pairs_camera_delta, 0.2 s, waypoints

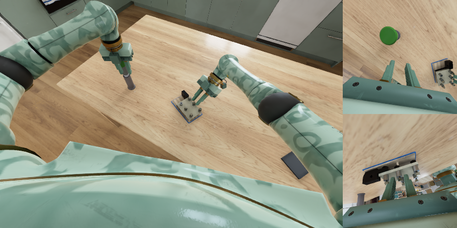R 128 -68 638, -54 68 50, 50 74 -45, 23. L -210 -197 563, 0 45 89, 100 0 0, 29. Base. Camera 602, 0 -46 -89

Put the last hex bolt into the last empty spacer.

R: position x=+1 y=-1 z=-2 rotation rx=+0.1 ry=+0.0 rz=+0.0 | L: position x=+0 y=+0 z=+0 | base forward=+0 left=+0 turn_left=+0.0
